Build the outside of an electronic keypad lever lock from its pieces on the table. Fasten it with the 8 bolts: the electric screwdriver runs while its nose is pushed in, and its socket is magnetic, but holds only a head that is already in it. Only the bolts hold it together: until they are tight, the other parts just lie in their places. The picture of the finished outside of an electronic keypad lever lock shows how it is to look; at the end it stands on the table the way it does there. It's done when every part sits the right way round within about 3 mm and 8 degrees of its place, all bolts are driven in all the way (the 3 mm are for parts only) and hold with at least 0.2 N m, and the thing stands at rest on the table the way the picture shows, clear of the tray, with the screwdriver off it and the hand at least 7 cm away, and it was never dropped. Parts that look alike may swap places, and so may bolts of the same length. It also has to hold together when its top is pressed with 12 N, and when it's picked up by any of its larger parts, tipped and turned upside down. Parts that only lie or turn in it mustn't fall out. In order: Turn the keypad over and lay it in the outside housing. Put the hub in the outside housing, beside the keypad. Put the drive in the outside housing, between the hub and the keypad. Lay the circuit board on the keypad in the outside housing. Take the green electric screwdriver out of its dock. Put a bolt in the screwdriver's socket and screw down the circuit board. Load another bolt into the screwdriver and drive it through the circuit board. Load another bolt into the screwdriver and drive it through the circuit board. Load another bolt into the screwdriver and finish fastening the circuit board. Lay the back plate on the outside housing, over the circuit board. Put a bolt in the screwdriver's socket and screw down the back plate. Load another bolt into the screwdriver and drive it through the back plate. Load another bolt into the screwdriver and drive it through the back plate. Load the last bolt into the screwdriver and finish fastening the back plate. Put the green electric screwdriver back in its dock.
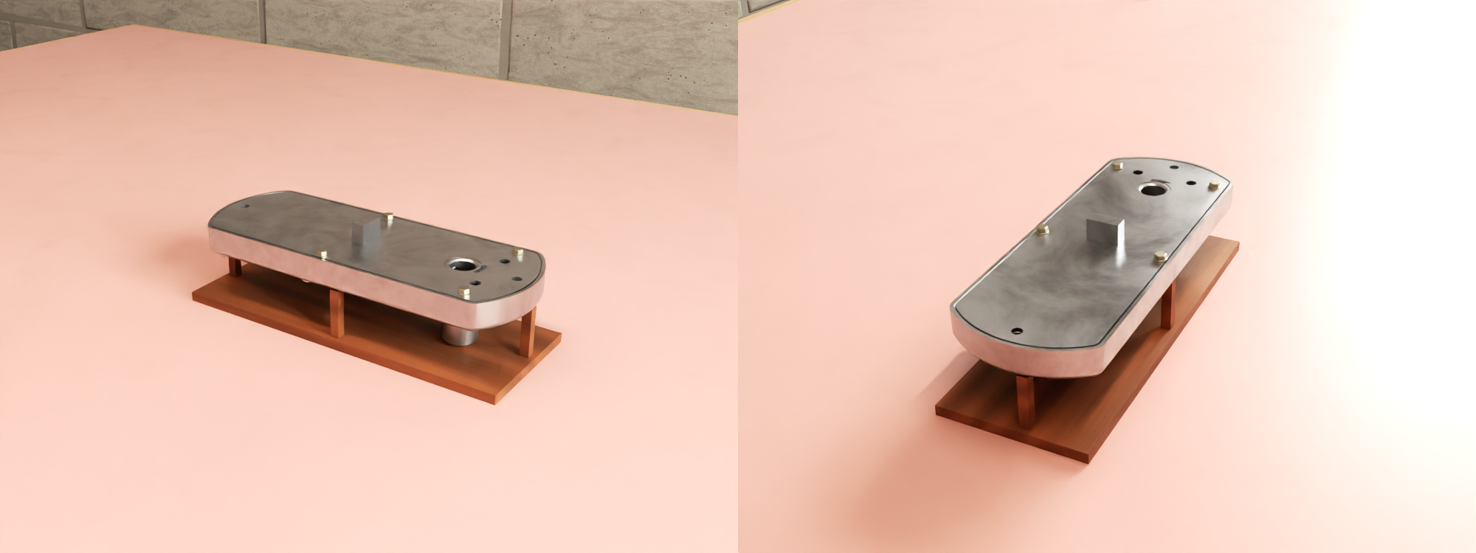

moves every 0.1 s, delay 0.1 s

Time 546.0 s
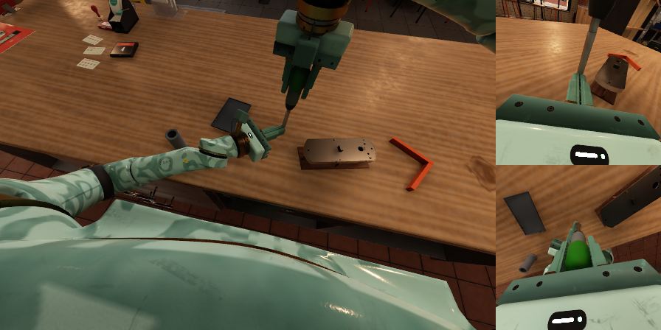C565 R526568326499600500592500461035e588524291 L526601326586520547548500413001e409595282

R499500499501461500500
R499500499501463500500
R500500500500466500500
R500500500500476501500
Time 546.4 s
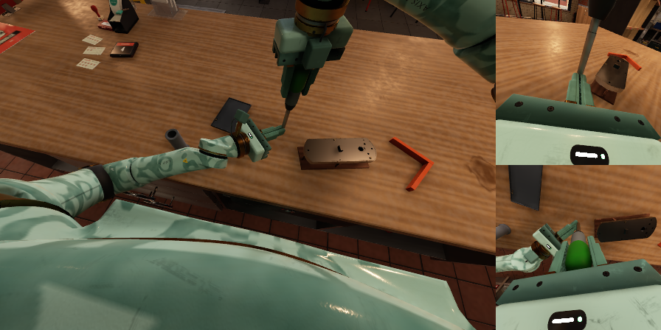C565 R526568326500600500599500515035e587530292 L526601326586520548549500413001e409595282

R500500499500490501500
R500499499
hold
hold
L500499500500500500514
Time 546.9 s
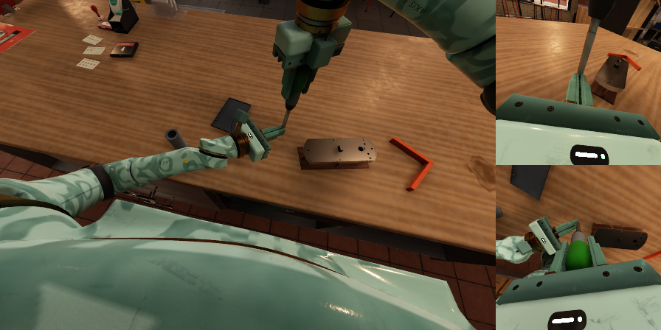C565 R526568326500600499593501536035e587532292 L526601326586520548549500413002e409595282

L500499500500500500508
hold
R500498499
R500497499
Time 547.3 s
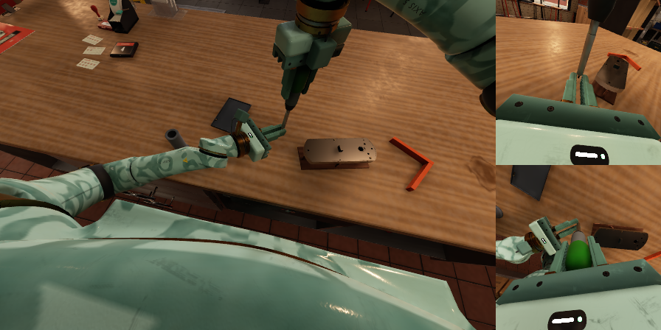C565 R526568326499600499593501536035e587533292 L526601326586520547548500413009e409595282

R500496500
R500494500
R500491499
R500490499
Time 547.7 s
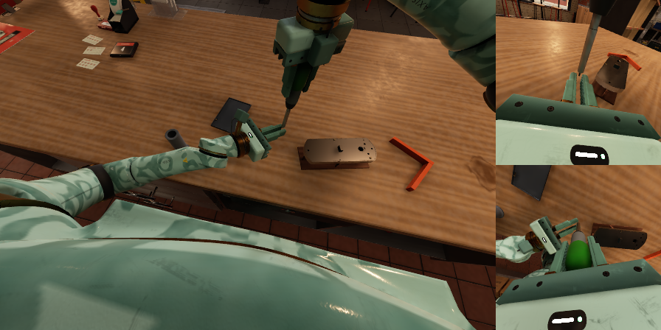C565 R526567326499600499593501536035e587532292 L526601326586520547549500413009e409595282

R500491499
R499494499
R499496499
hold
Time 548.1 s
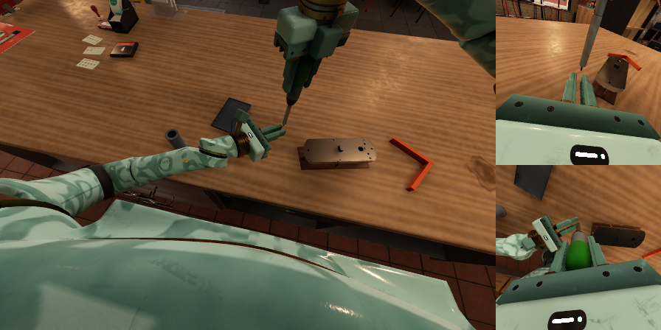C565 R526564326499600499593501536035e586529292 L526601326586520547549500413009e409595282

hold
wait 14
R502498499 L499499499
R505497497 L497499497
R511497494 L493499496499499499500
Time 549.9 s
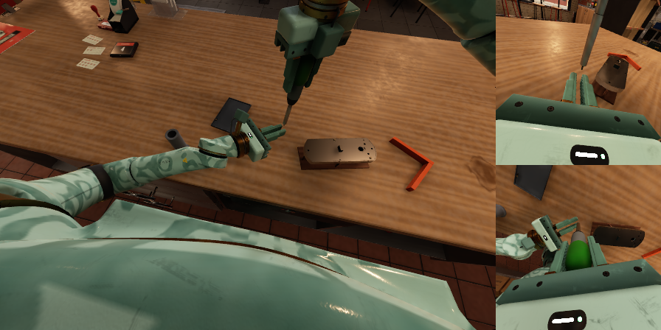C565 R526563326499600499593501536035e587529292 L526601326586520547548500413009e409595282

R521498489 L486498495496499498500
R530499483500499500500 L482498497491498497500
R537503479e535508482 L481497502484495494500
R541506478500498499500 L480498506478494492500
